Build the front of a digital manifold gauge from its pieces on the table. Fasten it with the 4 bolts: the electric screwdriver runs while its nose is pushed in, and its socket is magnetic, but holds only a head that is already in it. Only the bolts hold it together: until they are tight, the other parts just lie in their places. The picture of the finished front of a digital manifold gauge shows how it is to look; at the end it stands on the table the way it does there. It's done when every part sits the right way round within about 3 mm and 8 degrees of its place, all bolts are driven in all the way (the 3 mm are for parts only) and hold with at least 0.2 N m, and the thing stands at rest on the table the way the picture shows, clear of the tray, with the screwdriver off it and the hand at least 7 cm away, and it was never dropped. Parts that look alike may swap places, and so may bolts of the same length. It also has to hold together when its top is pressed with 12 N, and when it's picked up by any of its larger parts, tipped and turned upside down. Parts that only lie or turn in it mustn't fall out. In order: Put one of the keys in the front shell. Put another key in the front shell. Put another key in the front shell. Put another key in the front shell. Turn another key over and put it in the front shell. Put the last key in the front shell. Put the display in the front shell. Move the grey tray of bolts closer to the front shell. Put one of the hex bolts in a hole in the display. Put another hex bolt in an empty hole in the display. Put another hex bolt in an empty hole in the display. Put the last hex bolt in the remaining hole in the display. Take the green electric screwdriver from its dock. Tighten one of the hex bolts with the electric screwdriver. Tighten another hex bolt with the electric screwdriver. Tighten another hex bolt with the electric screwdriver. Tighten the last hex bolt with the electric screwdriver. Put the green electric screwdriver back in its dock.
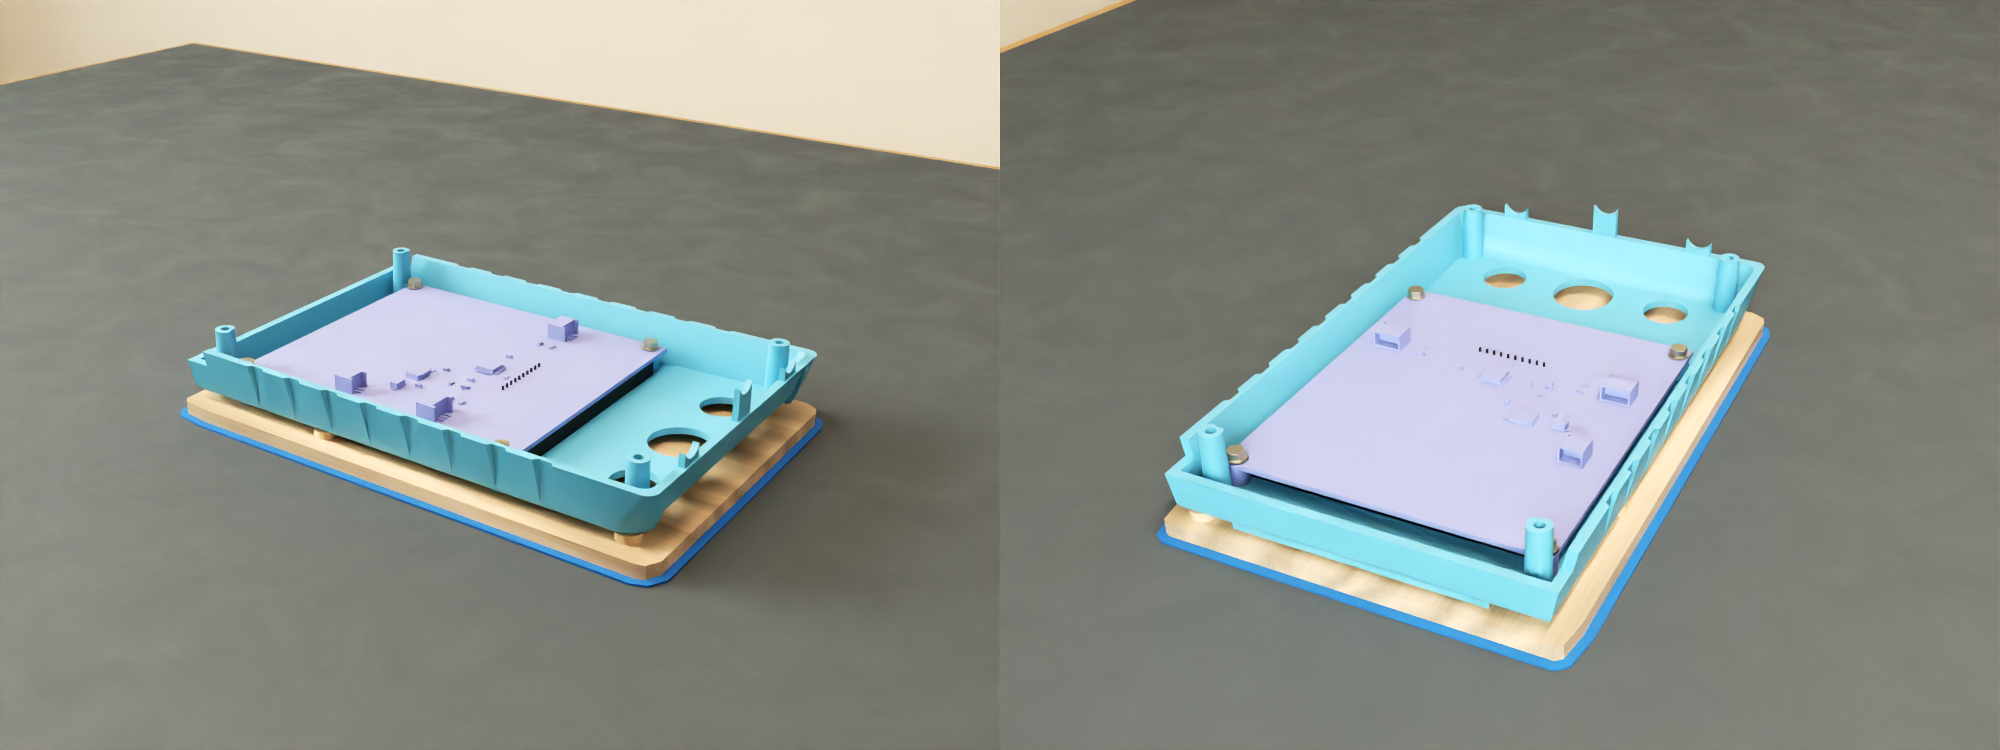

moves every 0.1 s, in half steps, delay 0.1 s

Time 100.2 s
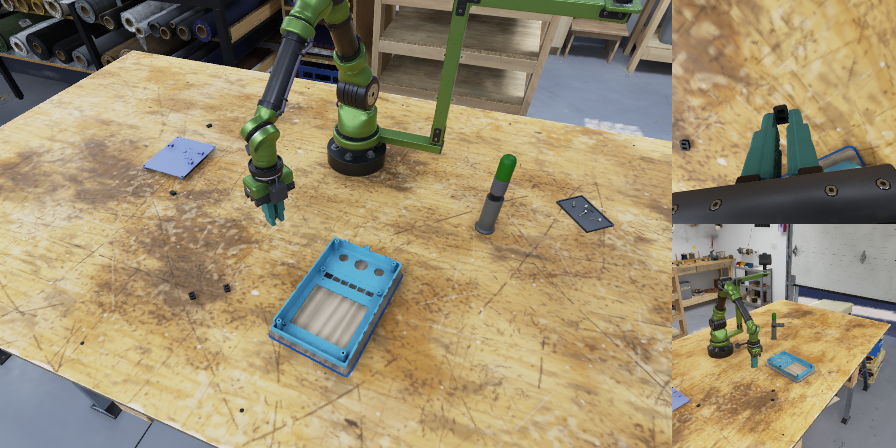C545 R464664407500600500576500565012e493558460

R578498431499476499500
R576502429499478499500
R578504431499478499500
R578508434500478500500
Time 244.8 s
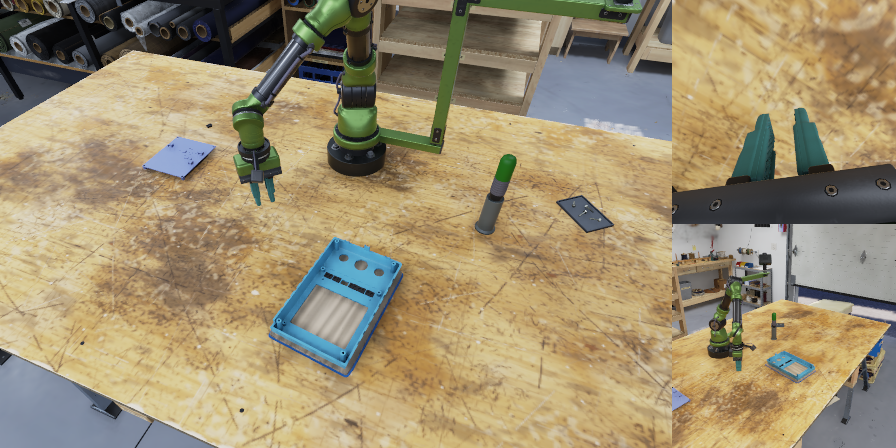C545 R449667433501600500405501469022e504559453

R433500584501532501500
R442502589501532501500
R449502593500532500500
R453500598500530500500
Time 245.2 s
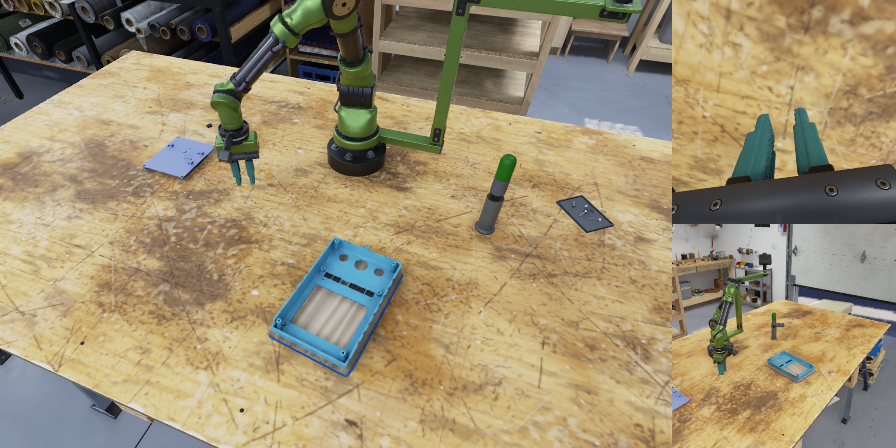C545 R437667449501600500400501490022e498560454

R457500599501528501500
R461500601501526501500
R466500603501526501500
R467502601500526500500
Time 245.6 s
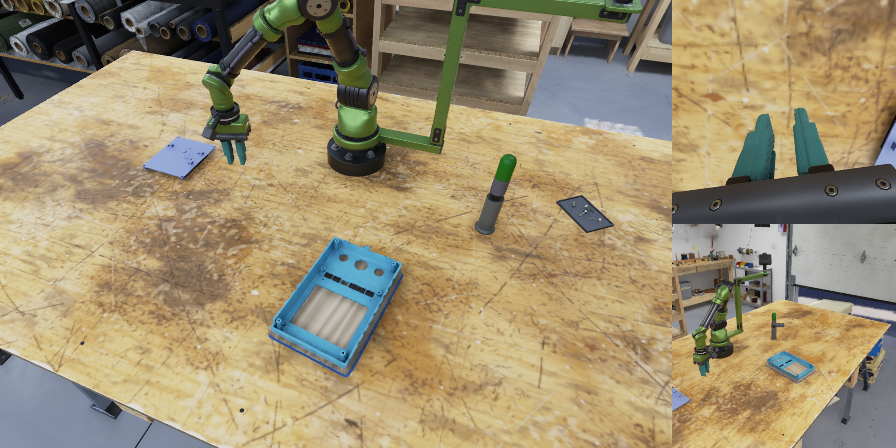C545 R428667471501600500401501511022e488561456

R464502598500526500500
R462502598500528500500
R457502597503528500500
R455504594503528500500
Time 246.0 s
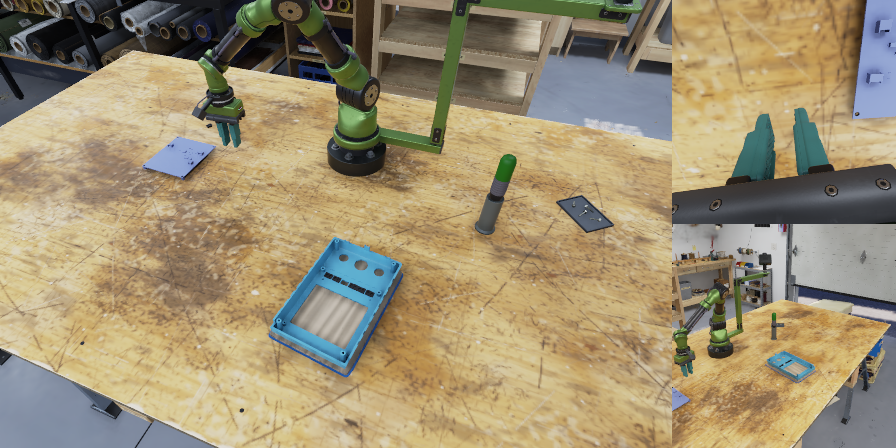C545 R420668495501600500406501533022e473565462

R451504592501528501500
R448502592500528500500
R445502592500530500500
R442504591501530501500
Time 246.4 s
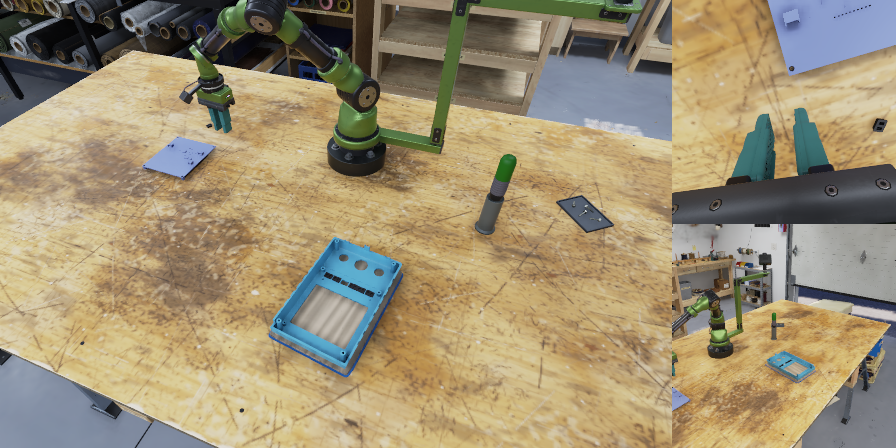C545 R410668512501600499413502550022e462571467

R441506590501530501500
R444510585501528501500
R452518575500524503500
R461524559500520503500e457558533
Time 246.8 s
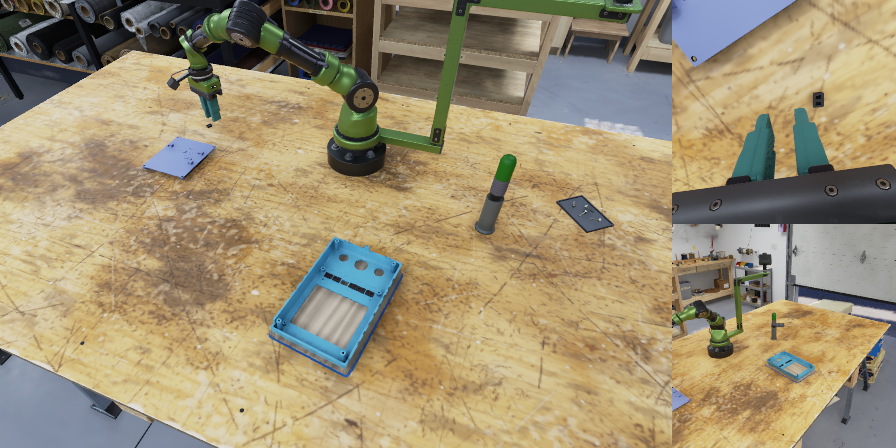C545 R398670530501600500426501567022e449582477

R477528534501512501500
R491524511
R499514501e493512495
hold
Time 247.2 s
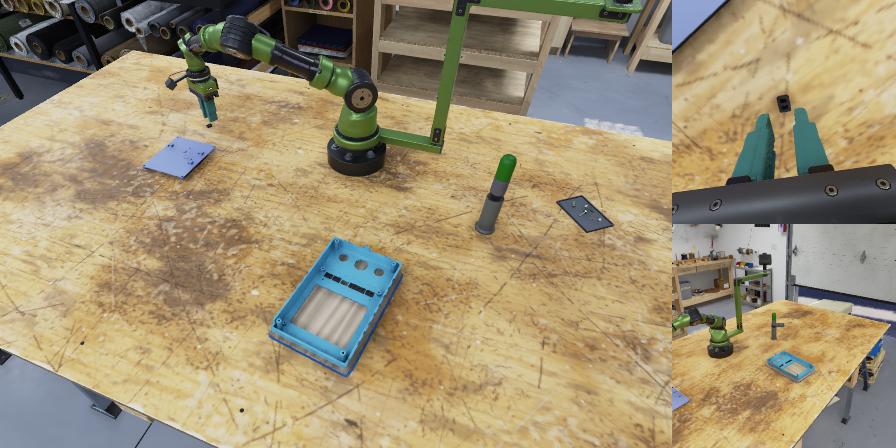C545 R394675537501600500431501572022e442591482

hold
hold
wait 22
R499504501
R500514503
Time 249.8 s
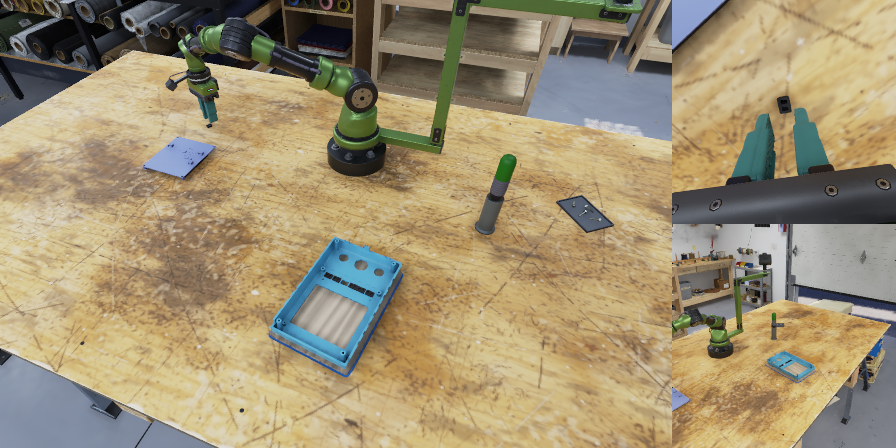C545 R394675537500600500431500572022e442592481

R498524504e489522497
R499526501
R497518500e492522494
hold
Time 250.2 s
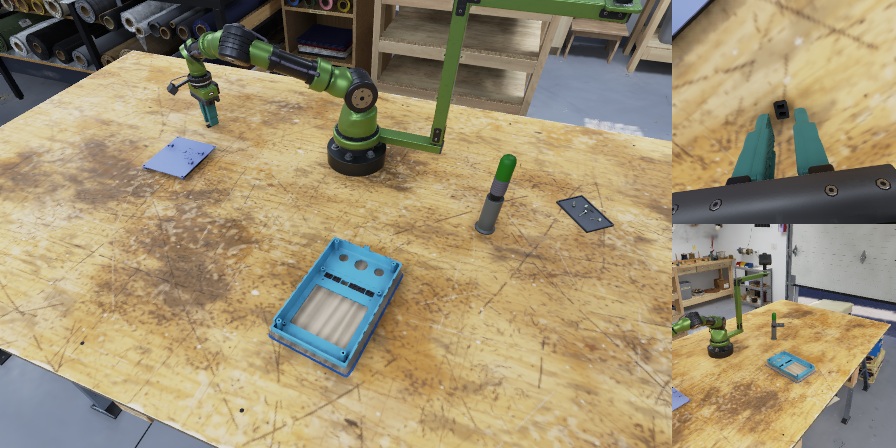C545 R394679537500600500431500572022e440595481

hold
hold
R500500500500500500495
hold
hold
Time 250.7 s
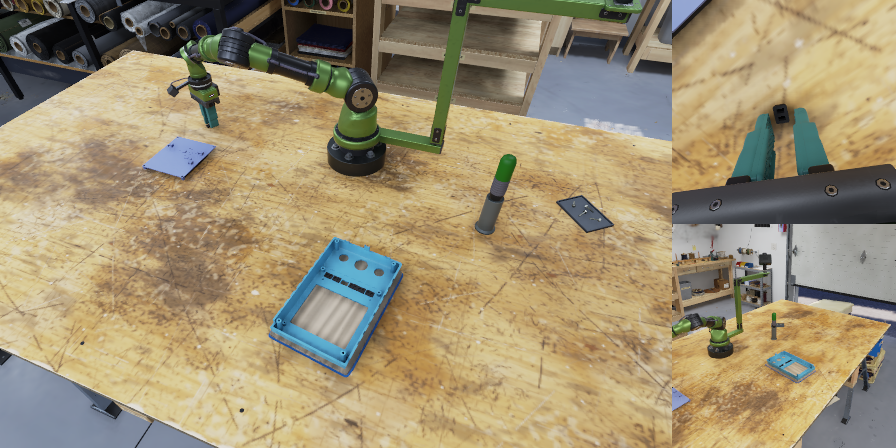C545 R394680537500600500431500572022e440597480

hold
R500500500500500500495
hold
R500500500500500500496
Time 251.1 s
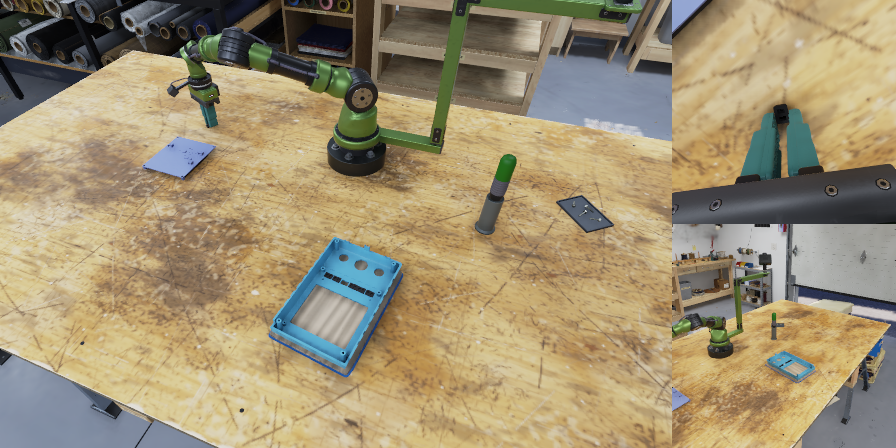C545 R394680537500600500431500572012e440597480

hold
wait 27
R500496500
R500484500
R503466497500496500500
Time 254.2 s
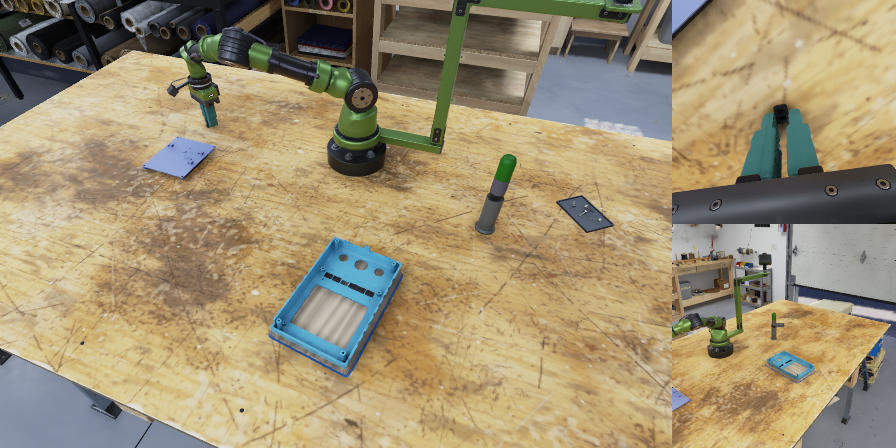C545 R394680537500600500431500572012e440596480

R508446488500490500500
R517436474500476500500
R531444454500460500500
R542460442499448499500
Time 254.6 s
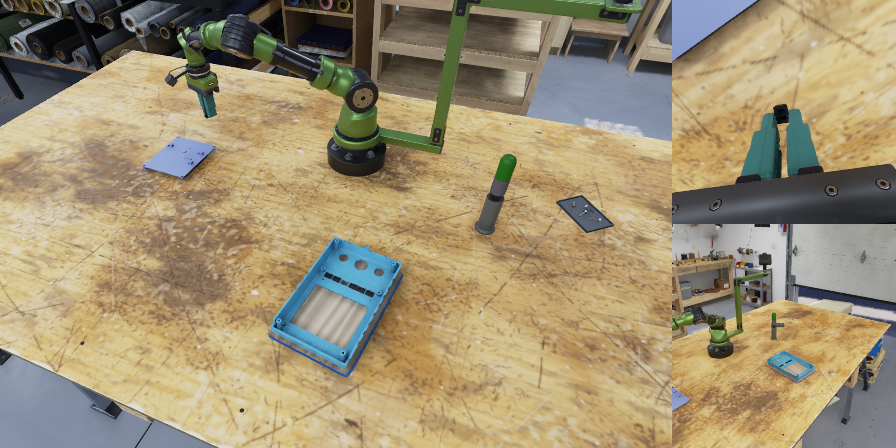C545 R397667532499600500419500559012e446585476

R545480433499442499500
R547492432500440497500
R545496430500440497500
R544496429500440500500
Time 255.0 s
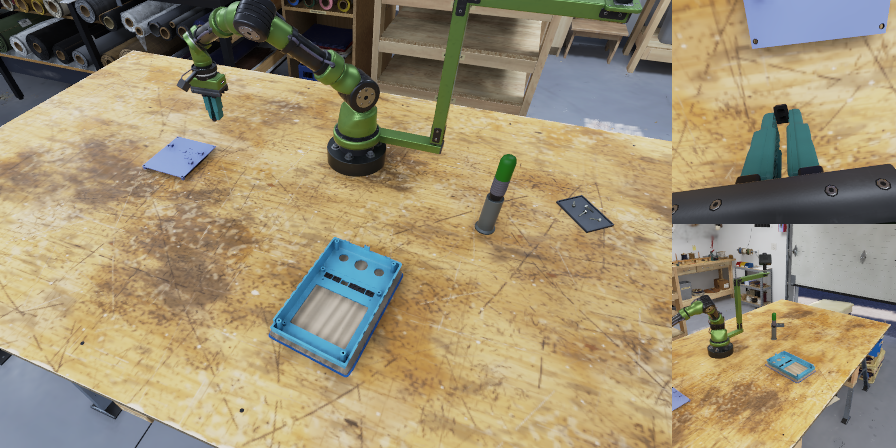C545 R406664519500600500403500525012e455576471

R540498427500440500500
R539498423499442499500
R537498421499442499500
R536498417500440500500
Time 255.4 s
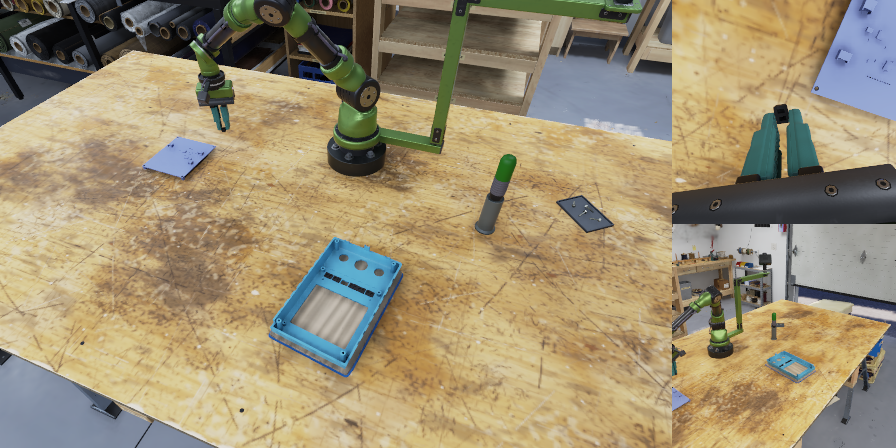C545 R414664504500600500402500482012e468567466

R536498411500440500500
R535498407500442497500
R532498407500442497500
R531498406500440500500e543486491
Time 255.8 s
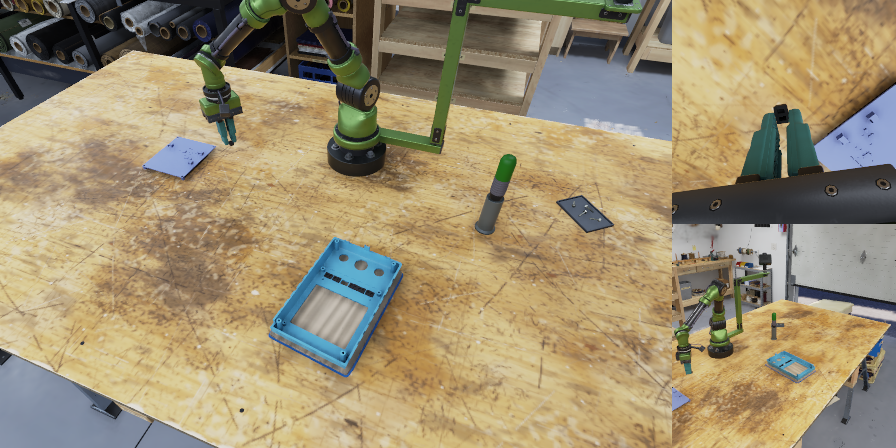C545 R422663485501600500419501441012e480560465

R531498408499442501500
R531498414499442499500
R530498420499442499500
R531498424500440500500
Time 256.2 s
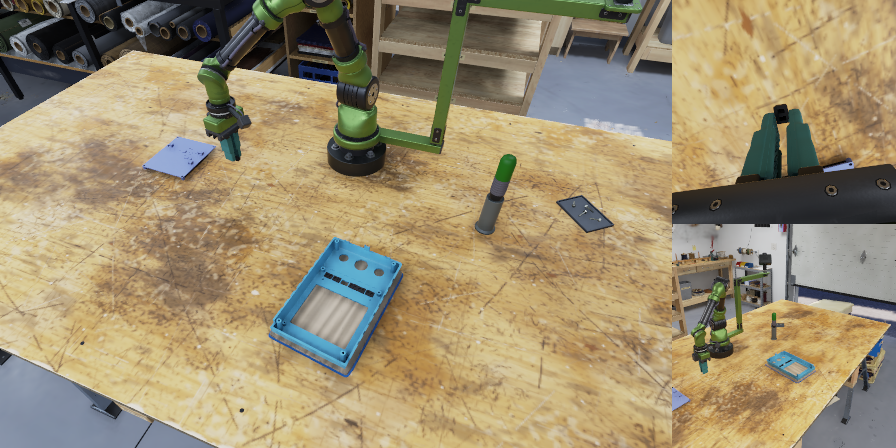C545 R428663466500600500452500412012e489558464

R533498428500440500500
R534500433500440500500
R534502435499442499500
R535502440499442499500
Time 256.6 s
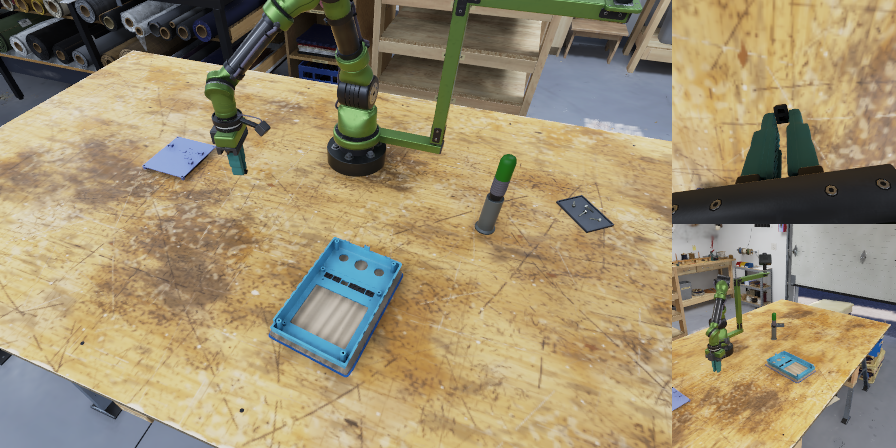C545 R435663451500600501494501400012e493556464

R536502441500442500500
R539500444500440500500
R542500444500440500500
R544500445499440499500
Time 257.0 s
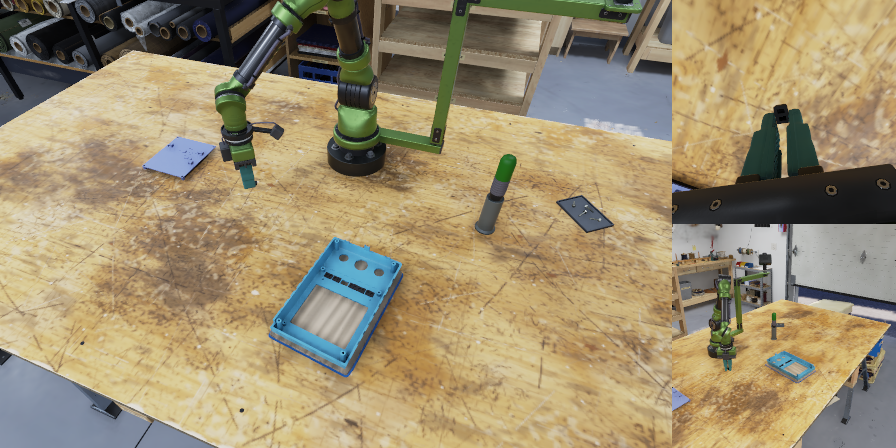C545 R443663438500600501537501407012e496555464

R549502443499442499500
R553502445500442500500
R560502447500442500500
R564502449500442500500
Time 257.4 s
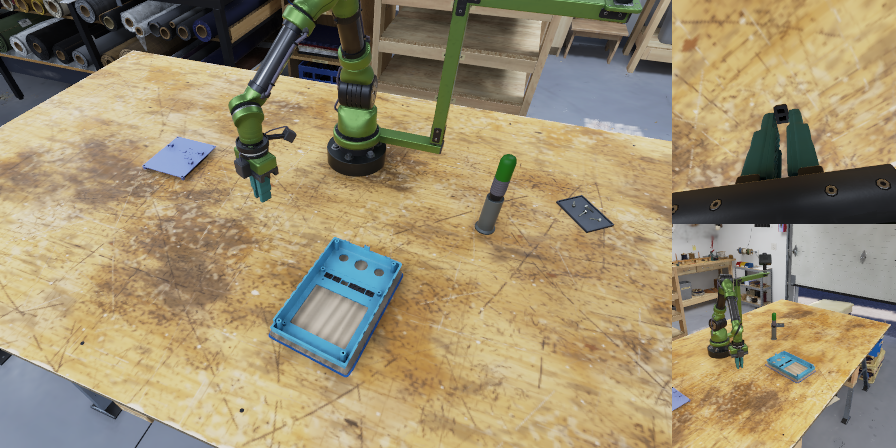C545 R456664425500600501577500436012e500555464

R567502449500440500500
R567502449499440499500
R567500449499442499500
R565500447500442500500
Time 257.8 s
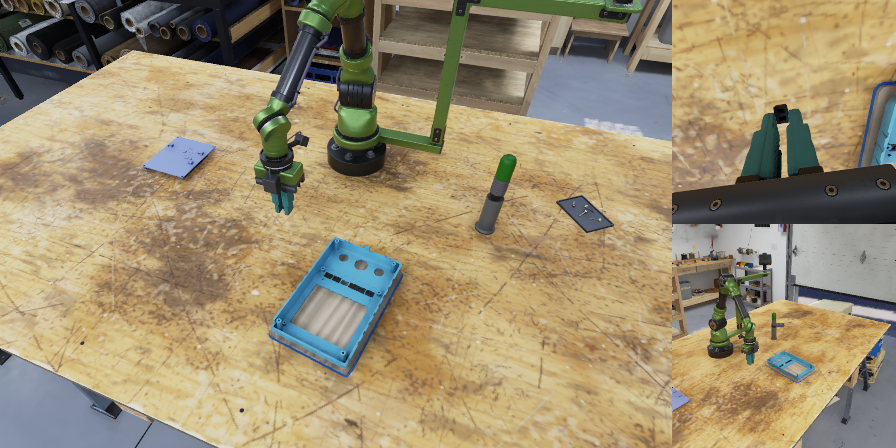C545 R470664414500600500597500474012e503555463

R566502444500440500500
R561504443499440499500
R556504442499442499500
R553502439500442500500
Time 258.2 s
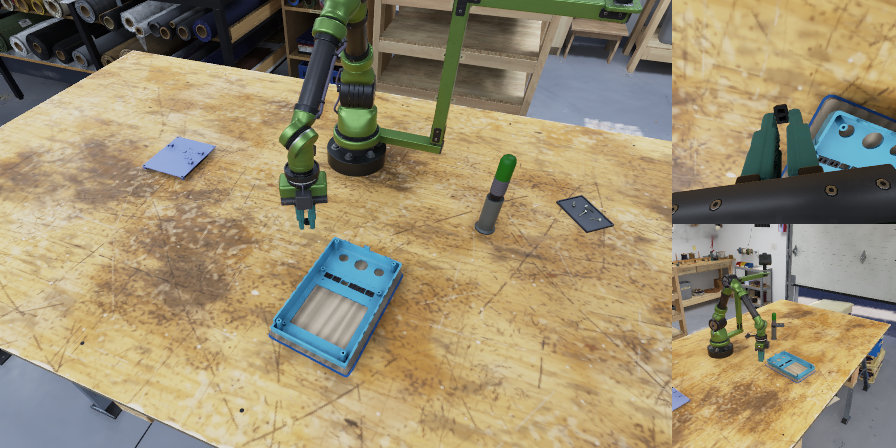C545 R481664404500600500599500513012e504556459

R551502436500440500500
R548502433500440500500
R545504433499442499500
R545504433499442499500
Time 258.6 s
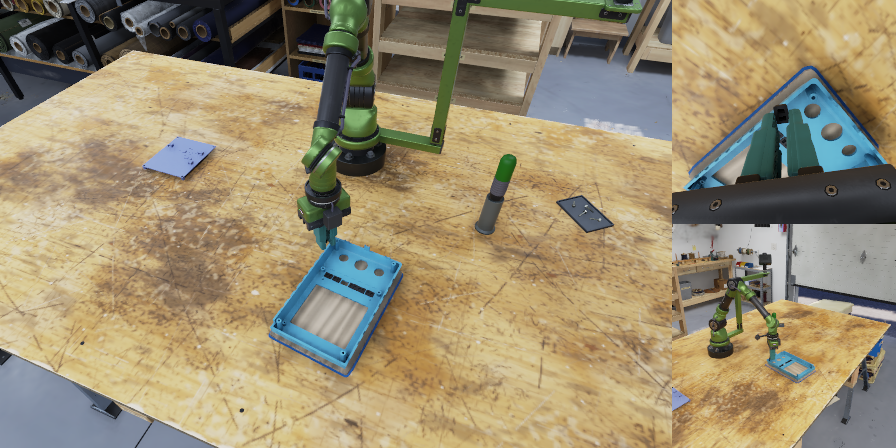C545 R492665390500600501584500554012e505560452

R542506433497442500500e510528457
R539516439499446501500
R530534452500458500500
R520542469500472500500
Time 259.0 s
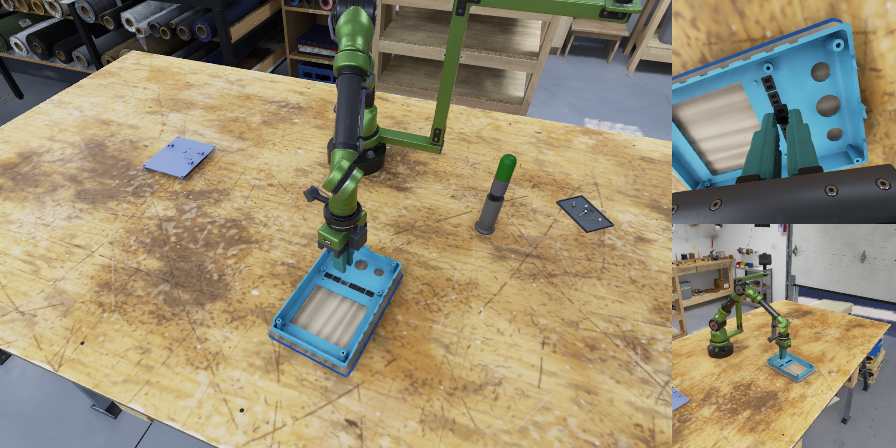C545 R501667377500600501556500583012e507566442

R509538484497486500500
R503526495
R500512500
hold
